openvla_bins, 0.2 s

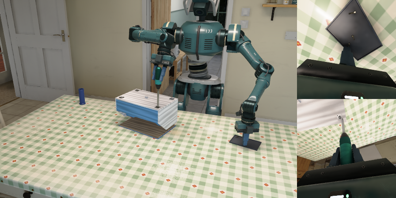R 46 -106 1379, -24 97 -2, 85 19 -49, 34. L 509 232 1421, 1 93 36, 100 -1 2, 0. Base. Camera 757, 0 -93 -36

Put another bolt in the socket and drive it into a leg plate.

128 129 128 128 128 128 2 128 128 128 128 128 128 6 128 128 128
